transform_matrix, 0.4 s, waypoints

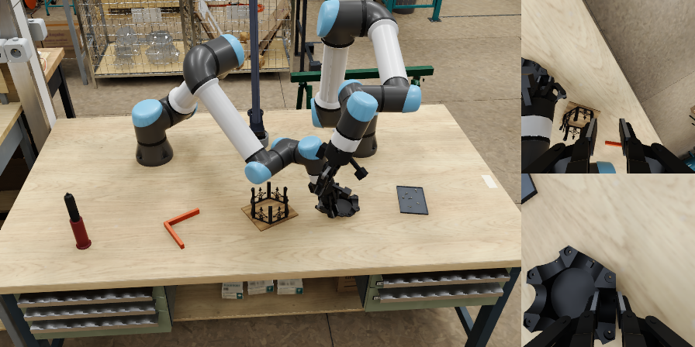R 469 235 31, 2 31 -95, 79 -59 -18, 22. L 623 160 267, 1 -31 -95, 84 -52 18, 31. Camera 1720 -78 1168, -79 4 -61, 6 100 -1
right matrix: 0.618 0.786 0.020 0.469 0.742 -0.591 0.315 0.235 0.259 -0.179 -0.949 0.031; gripper: 0.022
left matrix: 0.549 0.836 0.006 0.623 0.795 -0.520 -0.313 0.160 -0.259 0.176 -0.950 0.267; gripper: 0.031

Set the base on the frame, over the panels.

right matrix: 0.554 0.832 -0.014 0.472 0.790 -0.520 0.325 0.239 0.263 -0.191 -0.946 0.033; gripper: 0.012
left matrix: 0.548 0.836 0.003 0.584 0.797 -0.522 -0.305 0.313 -0.254 0.169 -0.952 0.246
